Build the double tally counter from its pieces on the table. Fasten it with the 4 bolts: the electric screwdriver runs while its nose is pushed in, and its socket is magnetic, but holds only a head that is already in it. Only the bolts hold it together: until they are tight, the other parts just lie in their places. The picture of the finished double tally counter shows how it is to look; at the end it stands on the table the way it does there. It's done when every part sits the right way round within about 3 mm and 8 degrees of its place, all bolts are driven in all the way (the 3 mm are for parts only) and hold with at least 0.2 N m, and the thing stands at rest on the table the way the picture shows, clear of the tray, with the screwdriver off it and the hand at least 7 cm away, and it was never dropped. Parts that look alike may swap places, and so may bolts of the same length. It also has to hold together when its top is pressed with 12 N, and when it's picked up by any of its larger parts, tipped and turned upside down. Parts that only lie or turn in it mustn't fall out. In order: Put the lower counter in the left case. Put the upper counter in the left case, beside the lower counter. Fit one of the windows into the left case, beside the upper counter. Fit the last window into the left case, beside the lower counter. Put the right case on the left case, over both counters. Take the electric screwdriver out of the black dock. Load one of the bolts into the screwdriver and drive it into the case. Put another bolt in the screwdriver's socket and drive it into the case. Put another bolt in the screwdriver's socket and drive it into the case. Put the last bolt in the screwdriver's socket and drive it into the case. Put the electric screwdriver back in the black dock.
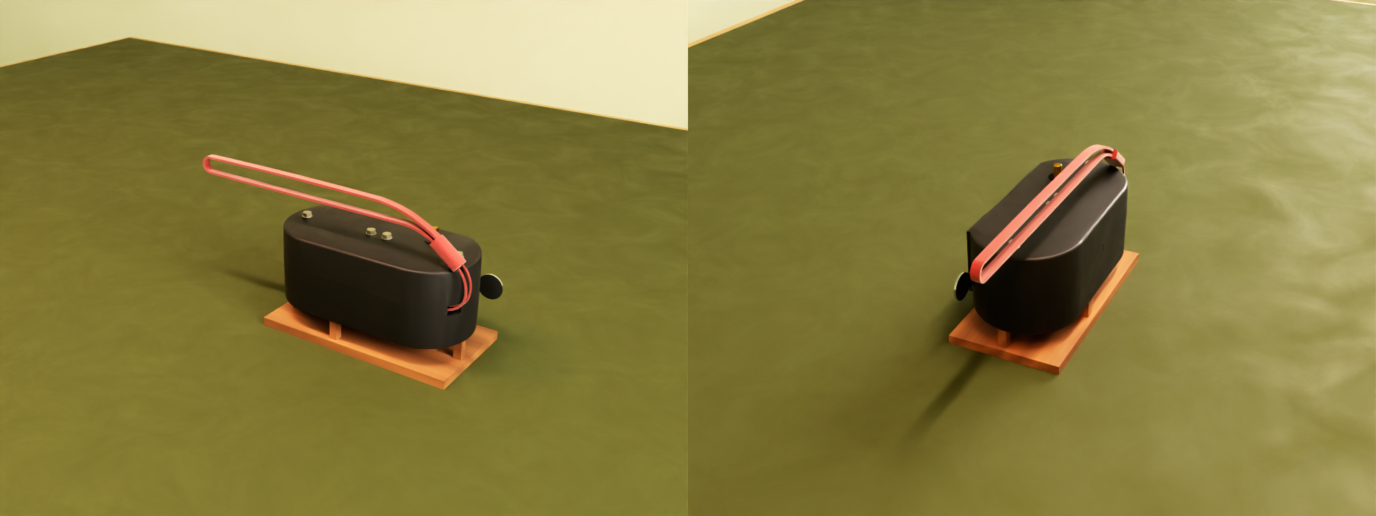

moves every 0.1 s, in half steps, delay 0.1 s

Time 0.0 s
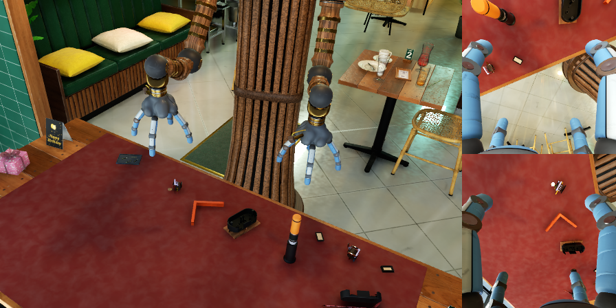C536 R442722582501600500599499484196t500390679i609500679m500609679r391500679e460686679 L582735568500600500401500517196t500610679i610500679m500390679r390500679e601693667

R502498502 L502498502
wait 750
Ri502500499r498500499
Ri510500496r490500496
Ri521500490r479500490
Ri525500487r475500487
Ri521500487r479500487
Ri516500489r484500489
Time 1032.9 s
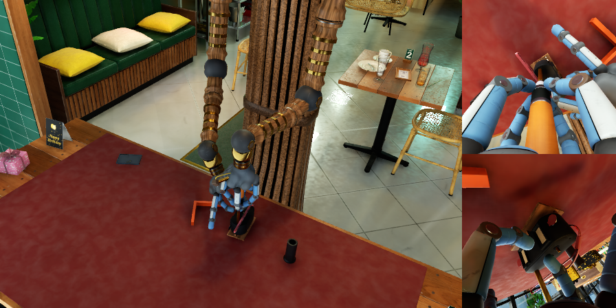C536 R517802568546580462562441449030t500476663i646500657m500525663r354500658e488699688 L519771548502600499402502520025t500525678i520499677m498481677r478497677e584698628

L499502494511500498500t501474484
L499502487517500497500t501474484i467499476r534505477
L497504479523500496500t501474484
L494506471531502493500t501474484
L492506467534502491500t501474484
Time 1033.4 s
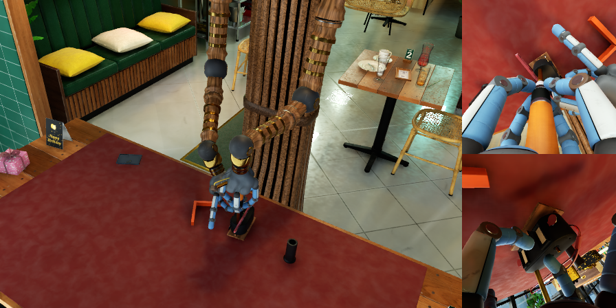C536 R517802568546580462562441449030t500476663i646500657m500525663r354500658e488699688 L518772545504599510402502520025t500525678i520499677m497481677r477497677e579696620

L493506469533500492500t501474484i467499477r535504477
L496506474527500495500t501474484i468500477
L499500482519500496500t501474484
R503506505 L497490488510500497500t501474484
R503498505 L498478489t501474484r535503476
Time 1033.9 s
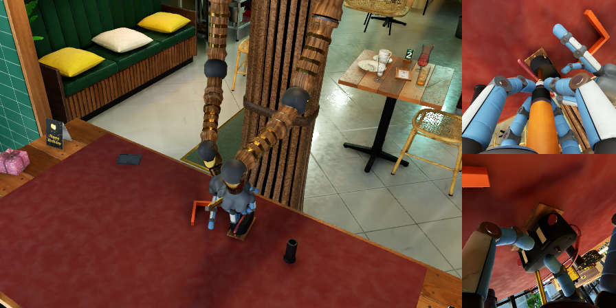C536 R517802568546580462562441449030t500476663i646500657m501525663r354500658e488699688 L517773538509593536402502521025t500525678i520499677m497481677r477498678e567686597

R500482507 L496464486500500500500t501474484
R493458511 L497466488t501474484
R479442519m501501499 L498474492t501474484
R453450538504502502500m501502499 L499484498t501474484m502534476
R427466553506504506500 Lt501474484
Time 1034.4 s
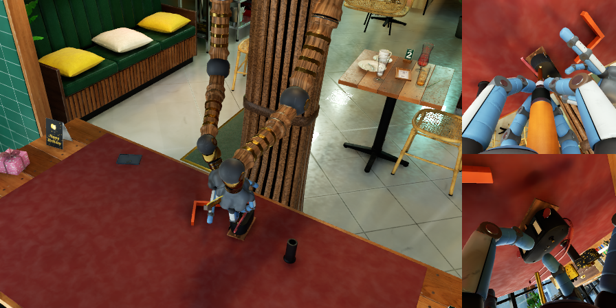C536 R515794570545581463562441448028t500476663i646500657m499523664r354500658e492699694 L516767534510592538402502521025t500525678i520499677m497481677r477497678e565684594

R416488562509506507500 Lt501474484
R412504564511508507500
R411512562510508508500
R413514561510506508500t500503500m500497500
R413514566512506509500t500502499i499500501m500497498r501500501
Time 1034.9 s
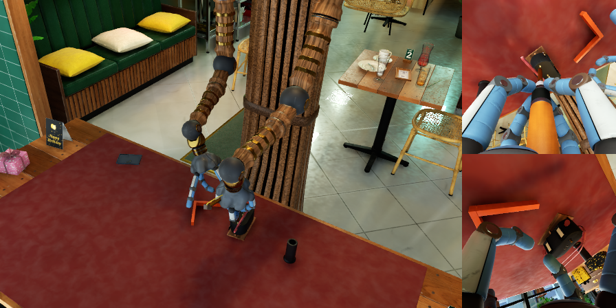C536 R492792586538586466562449441029t500476663i646500657m500524663r354500658e498700705 L516766534510592538402502521025t500525678i520499677m497481677r477497678e565684594

R413514573512508509500t500506496i493500506m500490494r505500504 L501496502498500501500
R410508572511508510500t500511492m500483488r507500506
R410504568511508510500t500515490i492500506m500478484r508500506
R411506565512508509500i492500506r508500506
R412510564512506509500t500507497i492500506m500490495r508500506
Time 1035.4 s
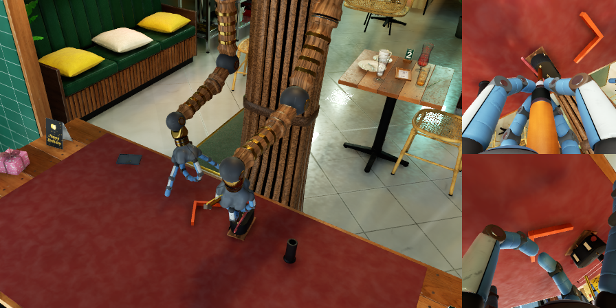C536 R468795604529592472561460432000t500488655i640500663m500507652r361500663e501699709 L516766534510592537402502521025t500525678i520499677m497481677r477497678e565684595

R412510564512506509500t500507498i492500505r508500505
R411510565512508509500i492500505m500491495r508500505
R412510567511508510500t500507497i492500505m500491495r508500505
R413510568511508510500t500494506i517500488m500510509r483500488
R412508567511508510500i518500487r482500487
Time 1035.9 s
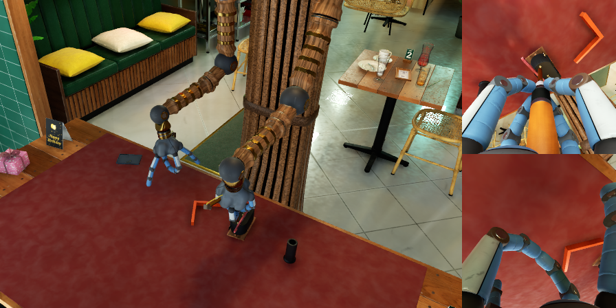C536 R443798622520596479559471425000t500491657i627500671m500506654r373500671e499700708 L516766534510592537402502521025t500525678i520499677m497481677r477497678e565684595

R409506566512508509500
R411508565512506509500i506500495r494500495 Li468500477
R411508565511506510500
R410512568511508510500
R409512566511508510500
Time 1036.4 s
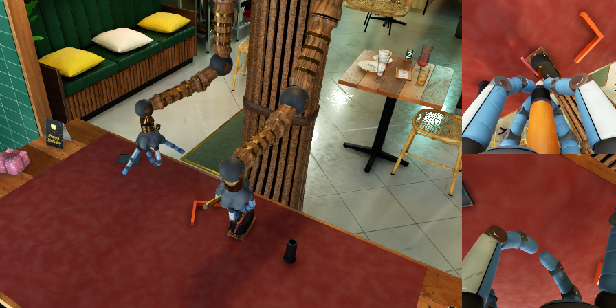C536 R418800640512599488556483419011t500485663i646500657m500515662r354500657e493700705 L516766534510592537402502521025t500525678i520499677m497481677r477497678e565684595

R411508562512508509500
R412504559512508509500
R416504562511508510500
R425510561511506510500
R445522544510504508500
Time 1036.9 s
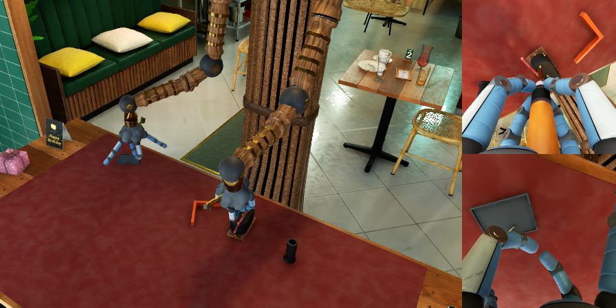C536 R393803658504600496550495414012t500485663i646500657m500515663r354500657e482699699 L516766534510592537402502521025t500525678i520499677m497481677r477497678e565684595

R465532523
R485530509502502503500
R499522503
R503510501
Li468500478
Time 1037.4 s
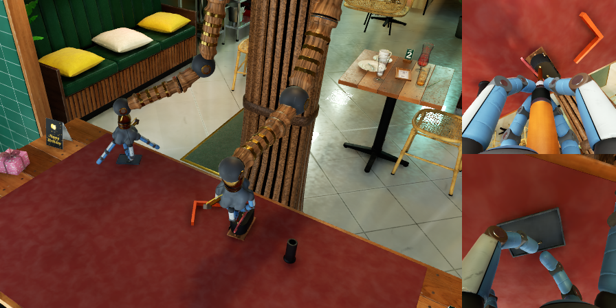C536 R384811664501600500548500412012t500484663i646500657m500515663r354500657e474698696 L516766534510592537402502521025t500525678i520499677m497481677r477497678e565684595

R503498501
hold
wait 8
Lr536503476
hold
hold
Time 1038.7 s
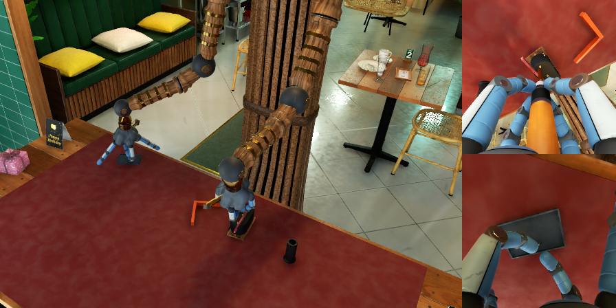C536 R384811664500600500548500412012t500484663i646500657m500515663r354500657e474698696 L516766534510592537402502521025t500525678i520499677m497481678r477497678e565684595

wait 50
Lr536504475
hold
hold
hold
hold
hold
hold
hold
hold
hold
hold
hold
hold
hold
hold
hold
hold
hold
hold
hold
hold
hold
hold
hold
hold
hold
hold
hold
hold
hold
hold
Li468501478
hold
hold
Li468500478
hold
hold
hold
hold
hold
hold
hold
hold
hold
hold
hold
hold
hold
hold
hold
hold
hold
hold
hold
hold
hold
hold
hold
hold
hold
hold
hold
hold
hold
hold
hold
hold
R503506501
R504514500
R504518500498500501500
R503518501
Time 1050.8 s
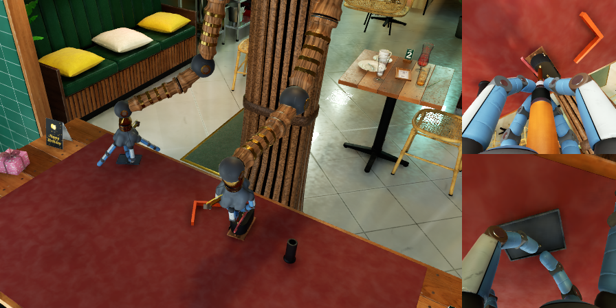C536 R384814664500600500548500412012t500484663i646500657m500515663r354500657e473698696 L516766534510592537402502521025t500525678i520499677m497481677r477497678e565684595

R502512503
R499504505
R496502509
R497504511
R497502511
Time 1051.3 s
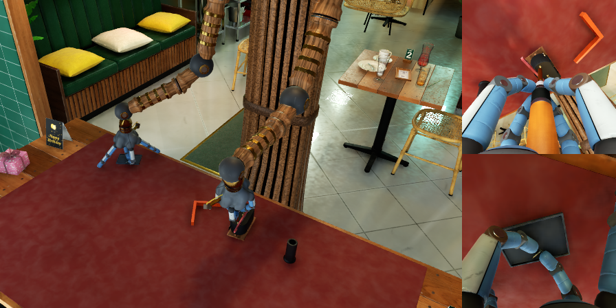C536 R383817665500600500548500412011t500484663i646500657m500515662r354500657e472698695 L516766534510592537402502521025t500525678i520499677m497481677r477497678e565684595

R496500512m500501501
R494498513
R495498515t500499501
R497484511m500501501
R500464504
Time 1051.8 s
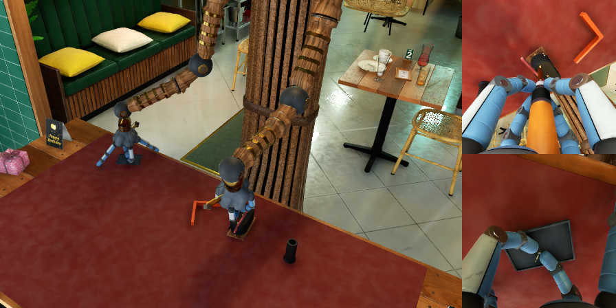C536 R382817668500600500548500412012t500485663i646500657m500516663r354500657e471697695 L516766534510592537402502521025t500525678i520499677m497481677r477497678e565684595

R502452499
R504448500
R505456501
R503468501
R503482501
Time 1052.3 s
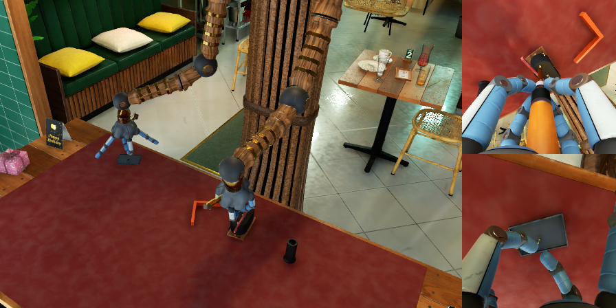C536 R382805669499600500548500412012t500484663i646500657m500516663r354500657e476699698 L516766534510592537402502521025t500525678i520499677m497481677r477497678e565684595

hold
hold
hold
hold
hold
hold
hold
hold
Li469500479
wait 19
Lm501533477
hold
hold
hold
hold
hold
hold
hold
hold
hold
hold
hold
hold
hold
hold
Rt500501500m500499500
R502498499500496500500t500502499i499500500m500497498
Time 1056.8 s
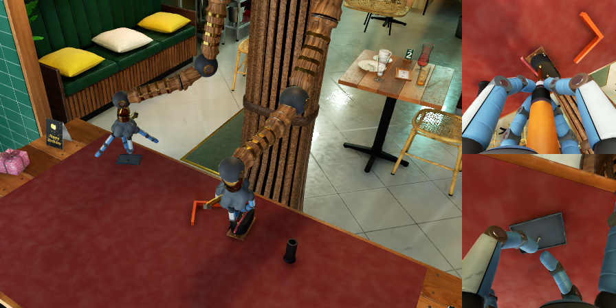C536 R382803668500600500548500412012t500484663i646500657m500516663r354500657e477699698 L516766534510592537402502521025t500525678i520499677m497481678r477497678e565684595

R501500497501490502500t500507496i497500503m500490493r503500503 Lr537504474
R499500494501478502500t500511492i493500506m500483487r507500506
R497502490500466500500t500511491i492500506m500483486r509500508
R495502487500456500500t500507495i490500508m500490493r508500506
R495500484500446500500t500496505i509500492m500506507r494500495
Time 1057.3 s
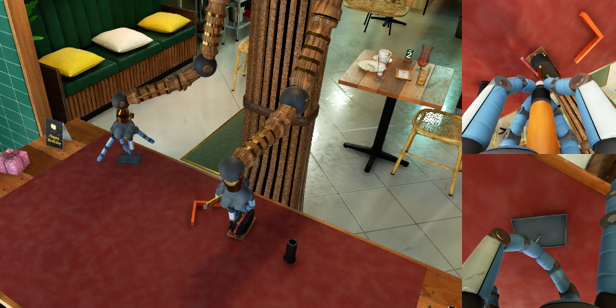C536 R381804667500600500565500424000t500492658i636500666m500506656r361500664e476698697 L516766534510592537402502521025t500525678i520499677m497481678r477497678e565684595

R496508486500452500500
R498526492500468500500i512500490m500506505
R501532497500482500500
R502526499t500499500
R501514502
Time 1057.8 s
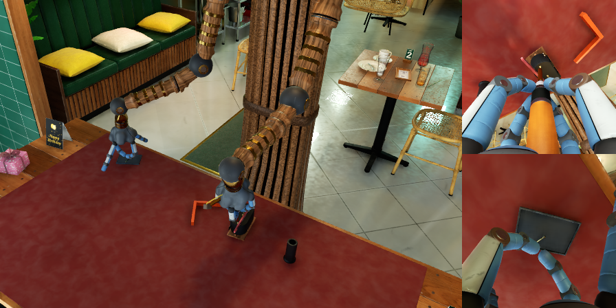C536 R380810664500600500586500449005t500488663i646500658m500512663r355500659e471698695 L516766534510592537402502521025t500525678i520499677m497481678r477497678e565684595

R502504503
hold
hold
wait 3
R503498501
hold
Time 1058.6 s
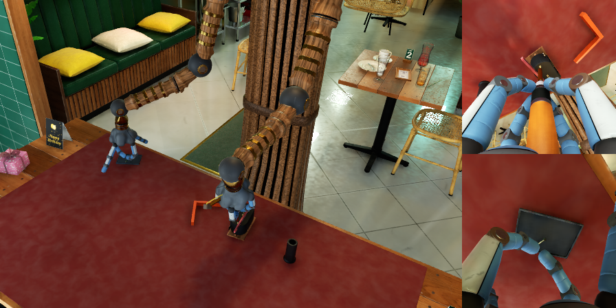C536 R380812664500600500586500449006t500487663i646500657m500513663r355500659e470697695 L516766534510592537402502521025t500525678i520499677m497481678r477497678e565684595

hold
hold
hold
hold
hold
hold
hold
hold
hold
Li469499479
hold
hold
hold
hold
hold
Li469500479
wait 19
R503500501
R503506501
R500510500
R500510500
R503510501
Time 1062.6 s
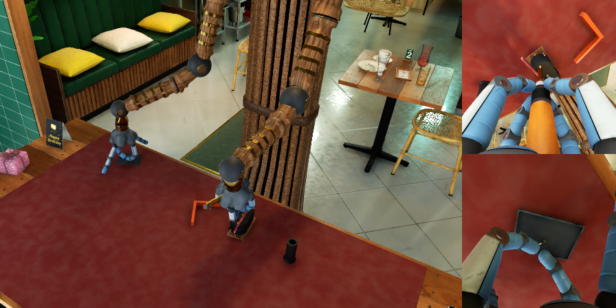C536 R380813664500600500586500449006t500487663i646500657m500513663r355500659e469697694 L516766534510592537402502521025t500525678i520499677m497481678r477497678e565684595

R503512501
R501510502
R502506499
R502504499
hold
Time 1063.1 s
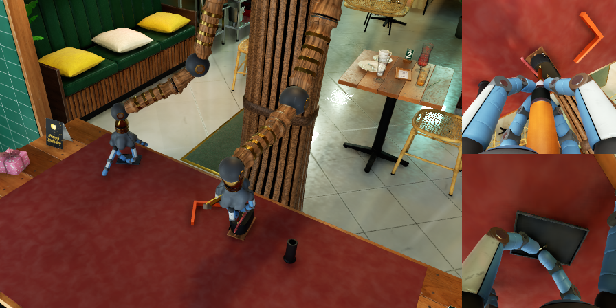C536 R380817664500600500586500449006t500487663i646500657m500513663r355500659e467697693 L516766534510592537402502521025t500525678i520499677m497481678r477497678e565684595

hold
R503502501
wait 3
Rm500501501
Rt500499501
hold
Rt500504501m500496501
hold
Rt500504501m500496501
Rt500501500i499500500m500499500r499500499
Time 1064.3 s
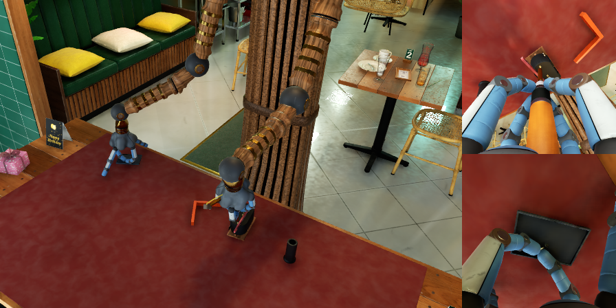C536 R379817664500600500586500449000t500491662i646500657m500509662r355500659e467696693 L516766534510592537402502521025t500525678i520499677m497481678r477497678e565684595

Rt500502499i497500503m500497498r502500501
Ri495500504r504500503
Ri492500506r504500503
Ri494500505r501500501
hold
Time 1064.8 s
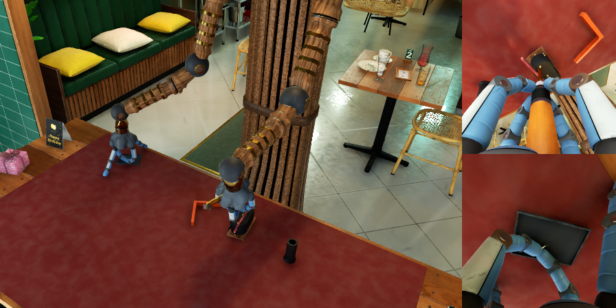C536 R379817664500600500586500449000t500492662i639500664m500508662r363500665e467696693 L516766534510592537402502521025t500525678i520499677m497481678r477497678e565684595

R503496501m500498499
R503488501
R504480502i503500497m500499500r499500499
R505476501i504500497r499500499
R503478501m500499499r498500498
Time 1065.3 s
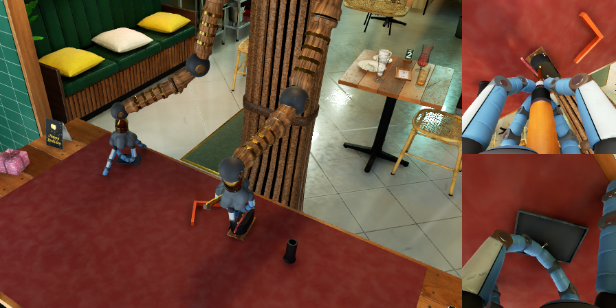C536 R380815664500600500586500449000t500493662i636500666m500508662r362500664e469697694 L516766534510592537402502521025t500525678i520499677m497481678r477497678e565684595

R502484499i505500496
hold
hold
hold
hold
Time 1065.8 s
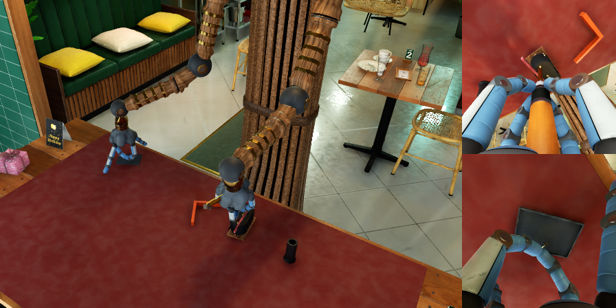C536 R380812663500600500586500449000t500493662i638500664m500508662r364500666e470697694 L516766534510592537402502521025t500525678i520499677m497481678r477497678e565684595

hold
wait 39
R503494501
R503486501
R507478496499504498500
R518470480500510493500
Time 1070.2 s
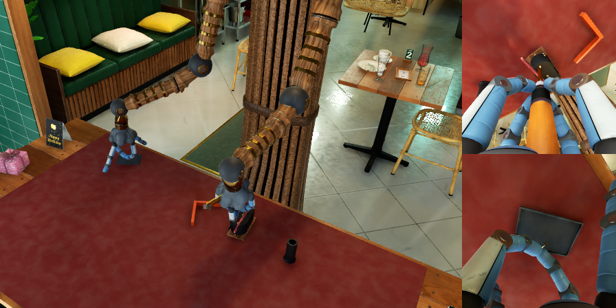C536 R380810663500600500586500448000t500493662i638500664m500508662r364500666e471697695 L516766534510592537402502521025t500525678i520499677m497481678r477497678e565684595

R530464461502518487500
R541466443500526481500
R550470431500530477500
R553468422501532474500
R554466419501534474500
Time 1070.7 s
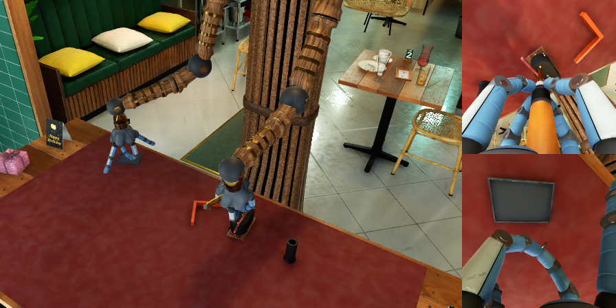C536 R390802649515599499571488431000t500493662i638500664m500508662r364500666e470697692 L516766534510592537402502521025t500525678i520499677m497481678r477497678e565684595

R555466421501534474500
R556470422500534472500 L502496503501498502500
R553468422498534473500 L497490507501494506500
R554468419498534473500 L489484513503488510500
R556474418498534473500 L480474526506478518500
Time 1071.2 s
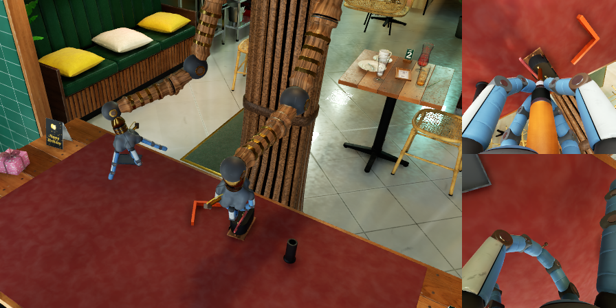C536 R405793627536593491541476412000t500493662i638500664m500508662r364500666e466695685 L515765535506592538402499518025t500525678i520499677m497481678r477497678e566684595

R556478418498534473500 L472466535508466525500
R556476422500534472500 L465456547510456532500m502533477
R555474425501534474500 L457450553513452537500
R551472425499536475500 L455450557515448540500
R551472425498536473500 L455450557516446542500
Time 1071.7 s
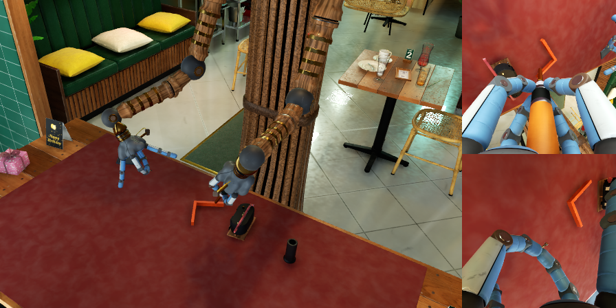C536 R421787605552582478504472404000t500493662i638500664m500508662r364500666e464693679 L503755546466585540406472480025t500525678i520499677m498481678r477497678e573692609

R553472422498534473500 L456450559516448542500
R556474418499534475500 L457454556514452538500
R553476422497534476500 L459472545510464529500
R548478432498532478500 L466492532508478521500m501533477
R540482446499526482500 L472502519505488513500
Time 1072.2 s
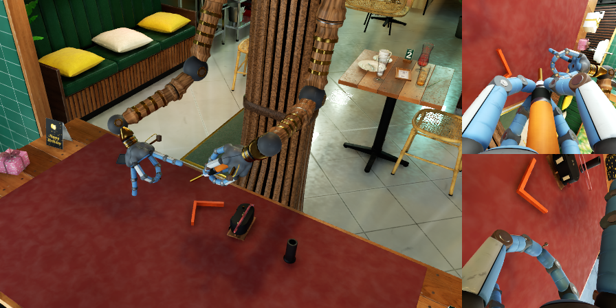C536 R435779583560569460468475409000t500493662i638500664m500508662r364500666e467693675 L490744560429565526434452442025t500525678i520499677m498481678r477497678e589699632

R532486460499520487500 L480504510501494506500
R524490474498514489500 L486504508
R516494484497508495500 L492502507
R511496491498506497500 L498500504
R509496495
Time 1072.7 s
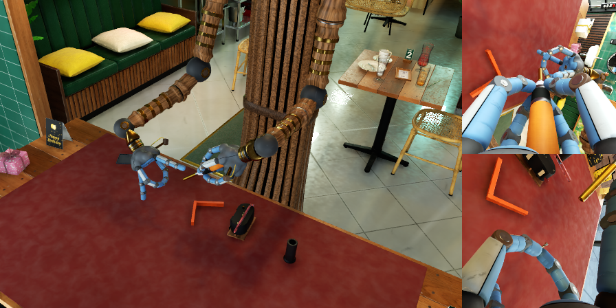C536 R441777574560564452453479414000t500493662i638500664m500508662r364500666e470694675 L485745562425562524439450439025t500525678i520499677m498481678r477497678e591699635

R505498497499502498500 L501498502
L501500502
R503496501 Lr537505474
hold
L501496502
